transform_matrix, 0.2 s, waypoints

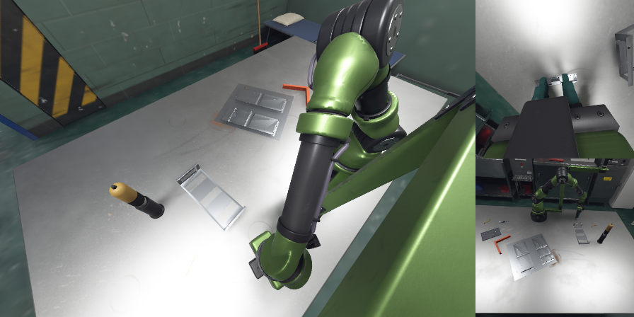R -17 404 33, 0 0 -100, 98 -20 0, 30. Camera 31 455 531, 39 -35 -85, -66 -75 0
matrix: 0.197 0.980 0.002 -0.017 0.980 -0.197 0.002 0.404 0.002 0.002 -1.000 0.033; gripper: 0.030

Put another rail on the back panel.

matrix: 0.196 0.981 0.002 -0.018 0.981 -0.196 0.002 0.401 0.002 0.002 -1.000 0.023
